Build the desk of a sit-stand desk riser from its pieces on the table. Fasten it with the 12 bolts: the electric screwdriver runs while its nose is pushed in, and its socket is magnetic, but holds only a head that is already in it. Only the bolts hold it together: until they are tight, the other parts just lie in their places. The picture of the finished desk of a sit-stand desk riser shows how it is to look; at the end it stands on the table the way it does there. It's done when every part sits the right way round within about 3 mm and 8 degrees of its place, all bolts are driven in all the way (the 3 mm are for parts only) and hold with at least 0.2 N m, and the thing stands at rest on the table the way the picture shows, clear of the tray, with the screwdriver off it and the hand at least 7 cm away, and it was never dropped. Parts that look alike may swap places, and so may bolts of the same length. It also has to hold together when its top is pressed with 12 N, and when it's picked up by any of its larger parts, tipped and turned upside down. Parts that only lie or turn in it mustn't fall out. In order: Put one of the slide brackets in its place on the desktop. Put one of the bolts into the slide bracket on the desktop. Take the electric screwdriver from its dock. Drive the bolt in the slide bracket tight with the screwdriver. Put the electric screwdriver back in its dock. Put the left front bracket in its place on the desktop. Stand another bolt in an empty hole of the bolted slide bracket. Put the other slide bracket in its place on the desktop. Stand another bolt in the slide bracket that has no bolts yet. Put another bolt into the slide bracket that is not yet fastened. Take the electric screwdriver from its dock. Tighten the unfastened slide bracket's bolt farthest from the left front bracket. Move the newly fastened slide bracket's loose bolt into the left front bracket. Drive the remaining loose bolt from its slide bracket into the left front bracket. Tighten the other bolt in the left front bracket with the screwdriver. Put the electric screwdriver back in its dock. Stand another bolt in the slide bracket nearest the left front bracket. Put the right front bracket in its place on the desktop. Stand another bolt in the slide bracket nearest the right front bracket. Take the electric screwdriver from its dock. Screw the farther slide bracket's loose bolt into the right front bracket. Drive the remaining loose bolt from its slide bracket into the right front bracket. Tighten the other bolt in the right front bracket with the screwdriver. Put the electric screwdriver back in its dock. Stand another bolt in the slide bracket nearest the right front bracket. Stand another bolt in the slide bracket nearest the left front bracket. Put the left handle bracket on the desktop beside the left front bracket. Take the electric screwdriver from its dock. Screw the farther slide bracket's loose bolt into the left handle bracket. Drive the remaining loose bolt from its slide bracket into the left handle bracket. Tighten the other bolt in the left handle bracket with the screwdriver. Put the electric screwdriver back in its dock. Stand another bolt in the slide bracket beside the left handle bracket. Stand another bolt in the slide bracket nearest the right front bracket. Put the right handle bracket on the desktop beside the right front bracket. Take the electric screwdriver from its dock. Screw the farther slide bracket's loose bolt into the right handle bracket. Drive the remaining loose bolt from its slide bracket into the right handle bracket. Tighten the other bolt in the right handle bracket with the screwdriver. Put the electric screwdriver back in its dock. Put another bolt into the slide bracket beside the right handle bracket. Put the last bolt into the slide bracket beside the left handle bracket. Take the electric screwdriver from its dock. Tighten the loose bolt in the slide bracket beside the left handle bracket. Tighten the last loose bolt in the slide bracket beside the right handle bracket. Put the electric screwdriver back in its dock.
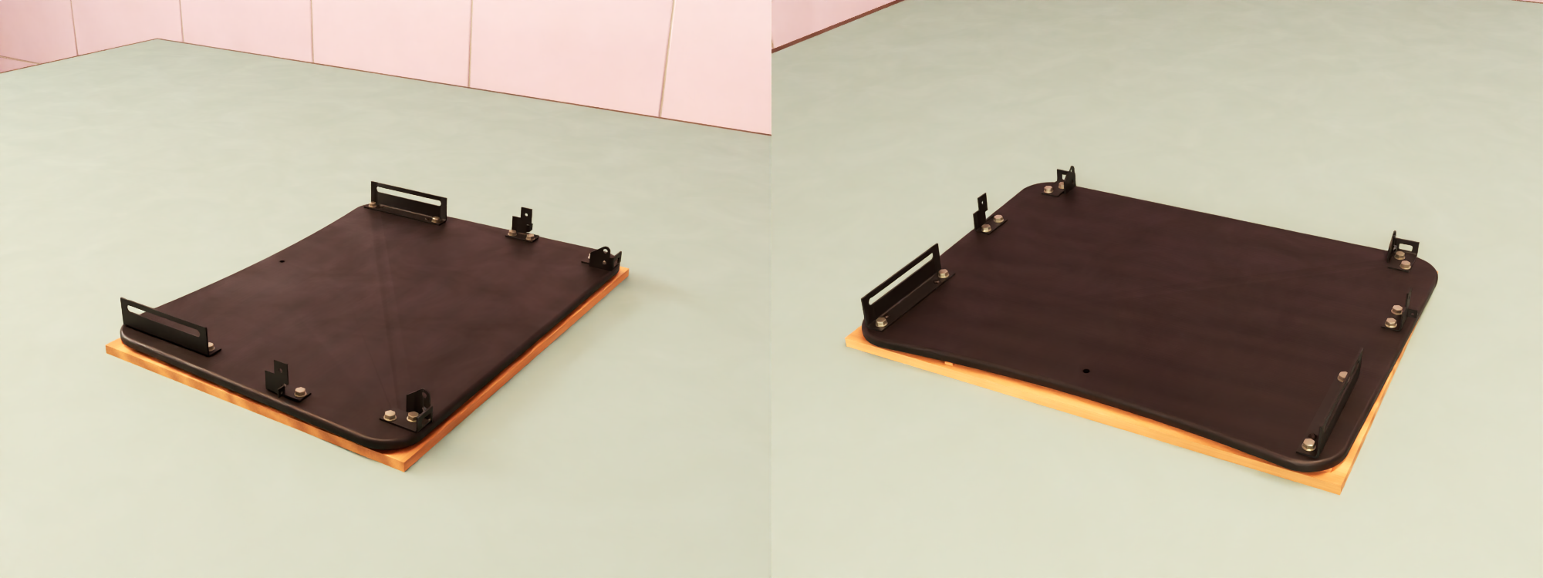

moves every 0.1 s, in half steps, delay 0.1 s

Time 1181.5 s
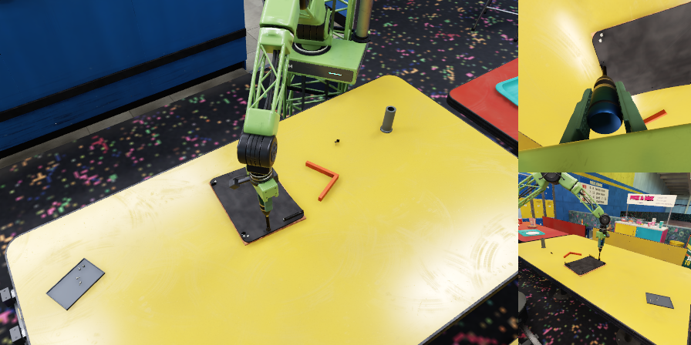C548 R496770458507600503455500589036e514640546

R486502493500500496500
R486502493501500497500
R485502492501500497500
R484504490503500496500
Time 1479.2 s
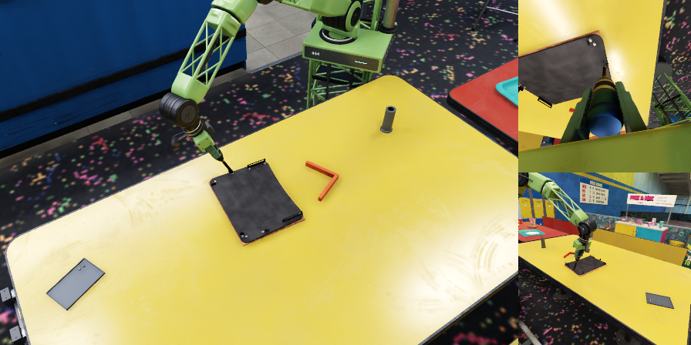C548 R455771516535592516456501590036e492653584

hold
hold
hold
hold
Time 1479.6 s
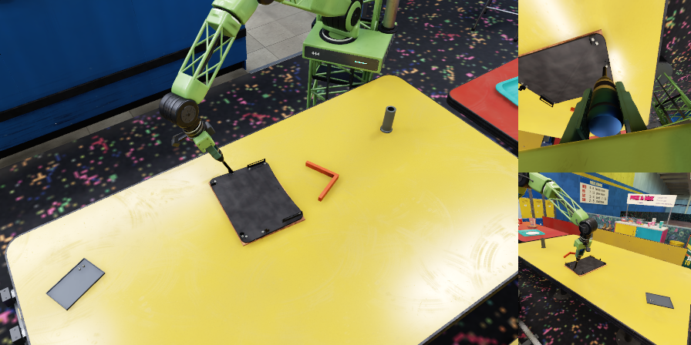C548 R455771515535592516456501590036e492653584

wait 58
R500494500
R497482499
R500466500499500503500
R514454507494500510500
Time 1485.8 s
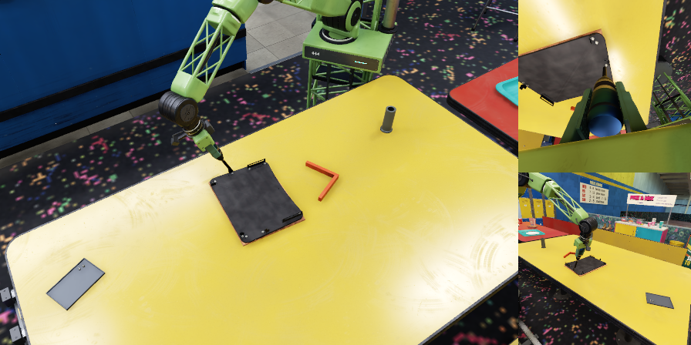C548 R455769515534592516456501590036e492652584

R536448514490500516500
R552450521487500524500
R563462525486500527500
R569478529486500527500
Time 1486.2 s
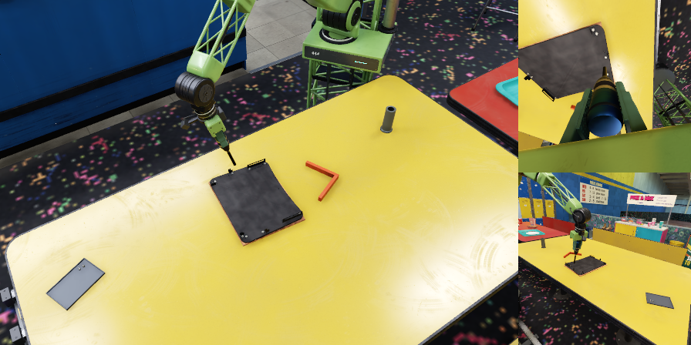C548 R464759518521597508456502590036e502637590

R568496532488500526500
R562510528492500521500
R548516521494500516500
R528520513498500510500
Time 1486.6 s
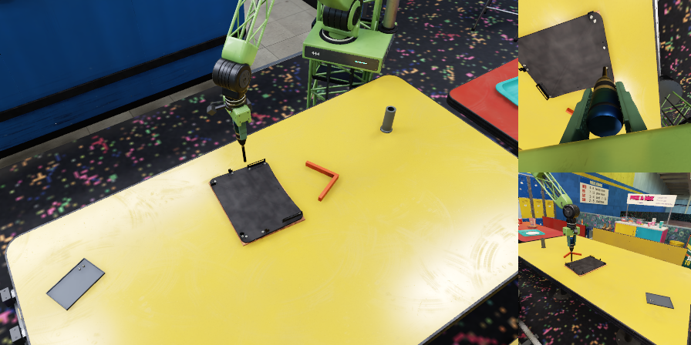C548 R478759524503600500456501590036e518621597

R516518506500500504500
R505510502
hold
hold
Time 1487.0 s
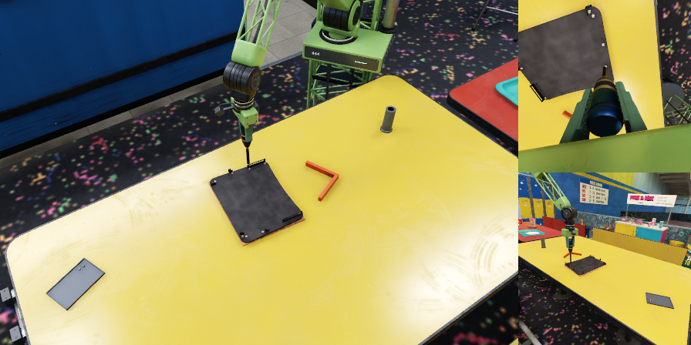C548 R480763525500600500456500590036e521619597

hold
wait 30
R502502499
R503508501
R504512503
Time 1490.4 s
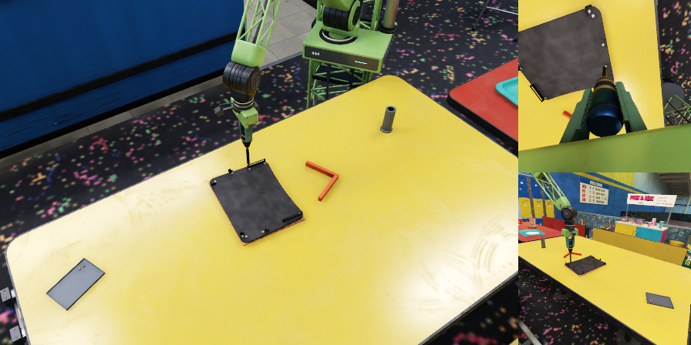C548 R481763525500600500456500590036e521619597

R504512503
R504512503
R503514501
R501514502
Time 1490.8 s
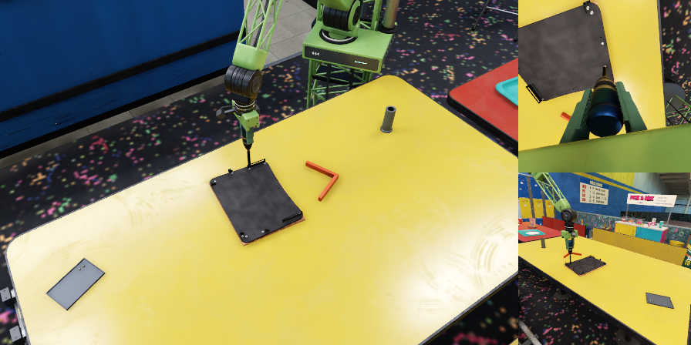C548 R481767526500600500456500590036e520621596

R501516502
R499510503
R500504500
hold
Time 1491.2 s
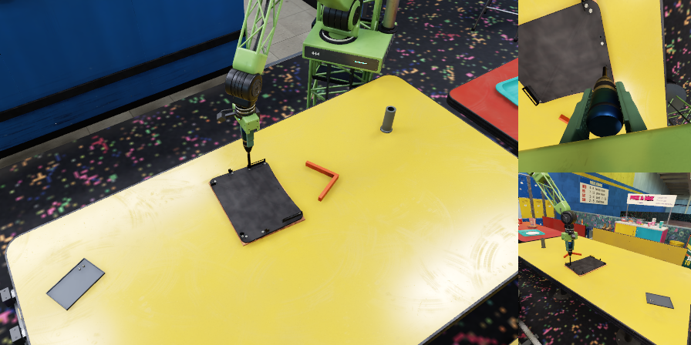C548 R481770526500600500456500590036e520622594

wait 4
R498498501
hold
hold
R500500500
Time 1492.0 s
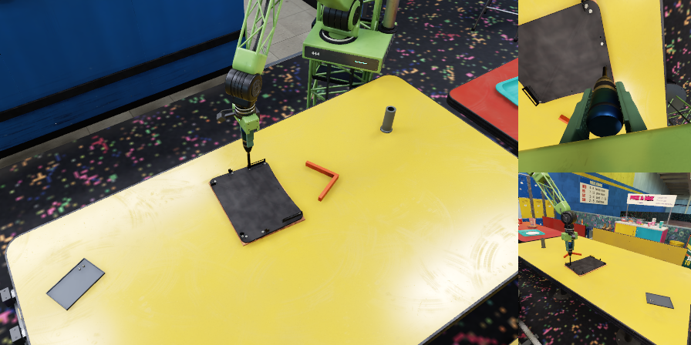C548 R481770526500600500456500590036e519622594

hold
hold
R502498499
hold
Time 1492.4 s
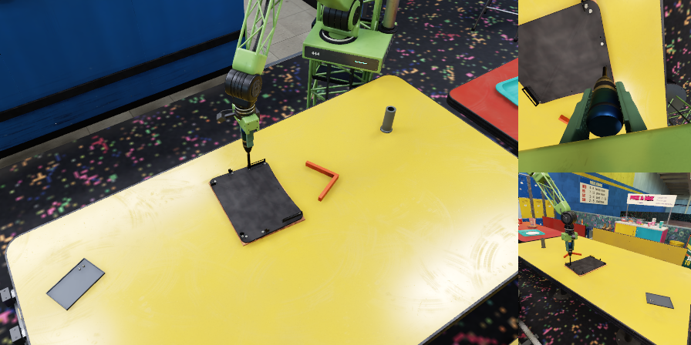C548 R481770526500600500456500590036e519622594

R501500502
hold
hold
R499498498
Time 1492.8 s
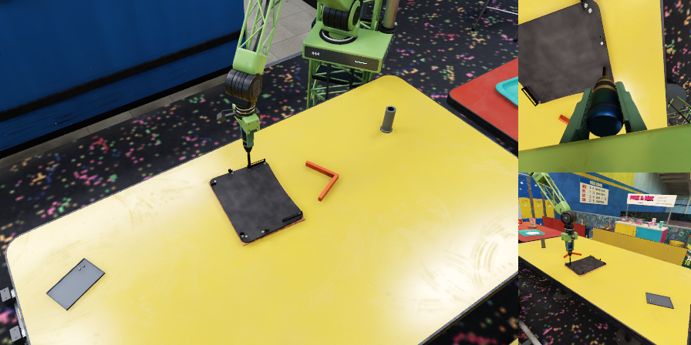C548 R481770526500600500456500590036e519622594

hold
hold
R500500500
hold
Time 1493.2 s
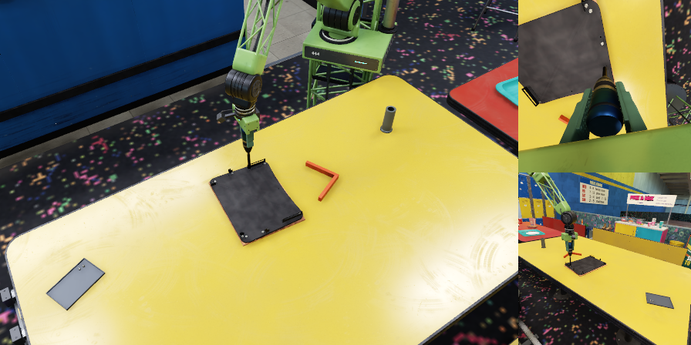C548 R481770526500600500456500590036e519623594

hold
R501498502
hold
R498498501
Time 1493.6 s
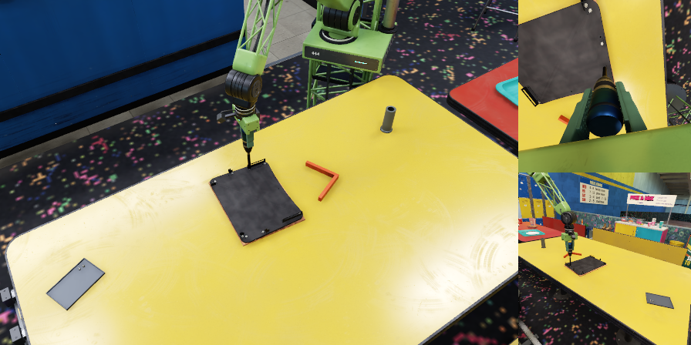C548 R481771526500600500456500590036e519623594

hold
hold
R500500500
hold
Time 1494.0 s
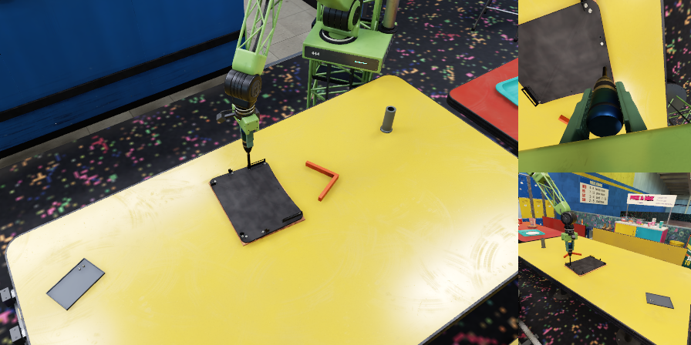C548 R481771526500600500456500590036e519623594

hold
hold
R500498500
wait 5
R500498500500488500500
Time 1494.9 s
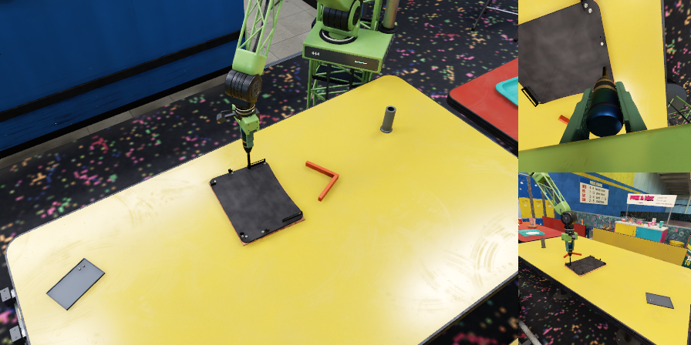C548 R481771526500600500456500590036e519623594

R500498500500472500500
R501498502500464500500
R501498502500462500500
R501498502500462500500
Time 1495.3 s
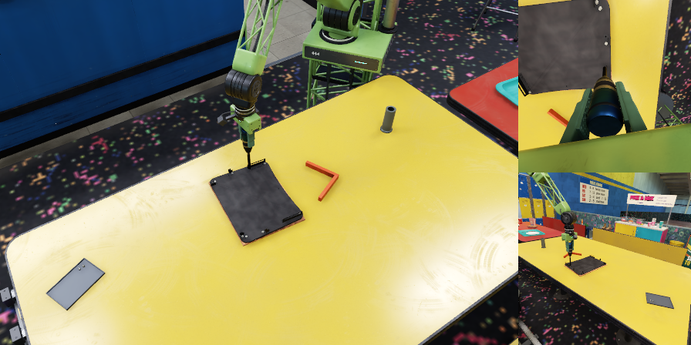C548 R481771526500600500438501579036e519623594

R500498500500462500500
R500498500500462500500
R502496499500462500500
R502496499500462500500
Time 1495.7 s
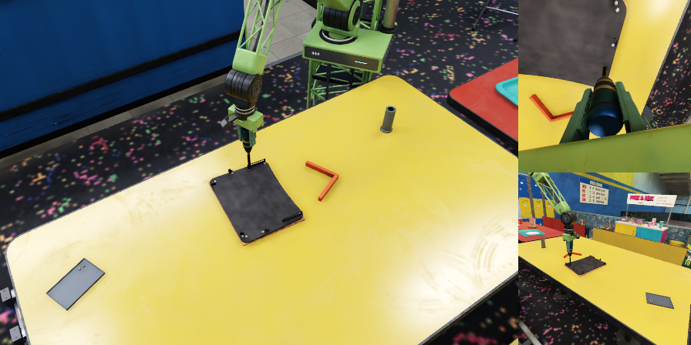C548 R481771526500600499418501558036e519622594

R500496500500462500500
R500492500500474500500
R500484500
R499476498
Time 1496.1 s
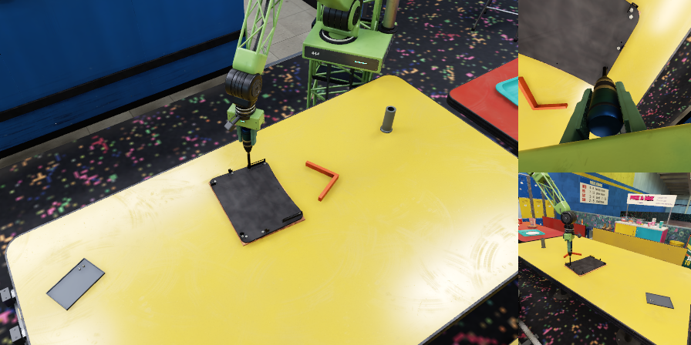C548 R481770526500600499407501538036e520622595

R498472496
R498472496
R497474495
R498482496
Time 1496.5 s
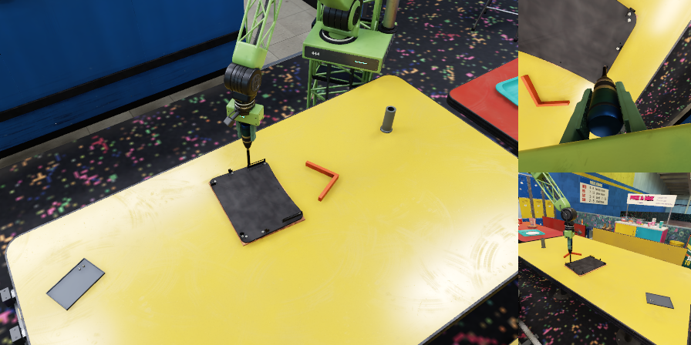C548 R481764526500600499408500538036e521620597

R499492498
hold
hold
hold
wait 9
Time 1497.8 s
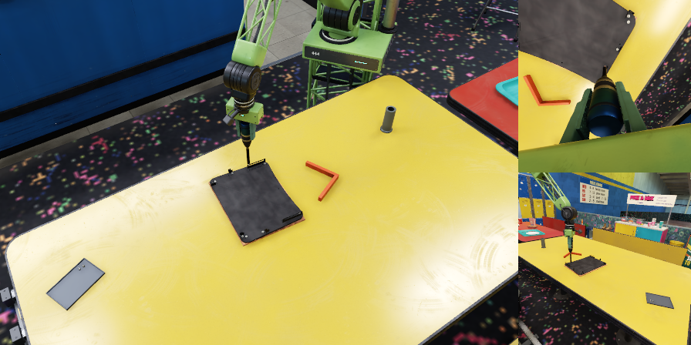C548 R481763525500600499408500538036e521619597

hold
hold
hold
hold
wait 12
